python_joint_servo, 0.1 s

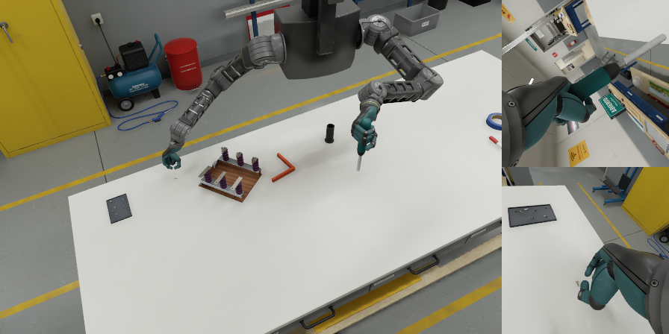R joints -45 27 50 96 28 -68 97, 137 -734 55, 39 8 -92, -53 -79 -29, 3, tips 18 34 107, 18 60 108, 6 43 74, -10 40 66. L joints 68 22 -63 100 12 -49 -35, 680 -34 509, 99 14 -10, -14 99 7, 0, tips 36 -62 103, 20 -35 71, 5 -34 71, -9 -31 65. Torso joints 425. Base. Camera 1471 -523 1340, -69 8 -71, 20 98 -8
right.servo_j([-0.784, 0.471, 0.881, 1.684, 0.494, -1.185, 1.690])
right.gripper.move(0.003)
right.move_thumb(0.018, 0.034, 0.107)
right.move_index(0.018, 0.060, 0.108)
right.move_middle(0.006, 0.043, 0.074)
right.move_ring(-0.010, 0.040, 0.066)
left.servo_j([1.189, 0.377, -1.100, 1.742, 0.209, -0.854, -0.618])
left.gripper.move(0.000)
left.move_thumb(0.036, -0.062, 0.103)
left.move_index(0.020, -0.035, 0.071)
left.move_middle(0.005, -0.034, 0.071)
left.move_ring(-0.009, -0.031, 0.065)
torso.move(0.425)
base.move(0.000, 0.000, 0.000)

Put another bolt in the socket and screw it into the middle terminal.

right.servo_j([-0.731, 0.449, 0.816, 1.705, 0.286, -1.268, 1.877])
right.move_ring(-0.010, 0.041, 0.065)
left.servo_j([1.192, 0.377, -1.098, 1.740, 0.219, -0.855, -0.620])
left.move_thumb(0.035, -0.064, 0.102)
left.move_index(0.021, -0.044, 0.056)
left.move_middle(0.006, -0.045, 0.056)
left.move_ring(-0.010, -0.042, 0.055)
